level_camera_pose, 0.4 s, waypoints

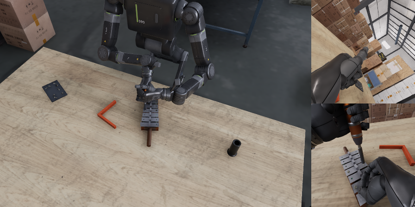R -11 1035 869, 46 74 -49, -72 -1 -69, 0, tips 18 39 105, 19 50 107, 7 45 64, -10 42 58, -22 41 52. L -89 856 832, -78 -17 61, 61 3 79, 0, tips 66 -94 79, 21 -35 68, 5 -30 62, -11 -30 62, -30 -50 74. Base. Camera 1083, 1 77 64, 100 -1 0
R497759467546574451428499431000t500500500i500500500m500500500r500500500l500500500 L478714458422483561561503579000t500500500i500500500m500500500r500500500l500500500 B500500500

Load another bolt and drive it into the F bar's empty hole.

R497760467546574451427499431000t500503499i500498499l501499501 L478714455422479559561499580000t497499500i500499497m500498497r500498497
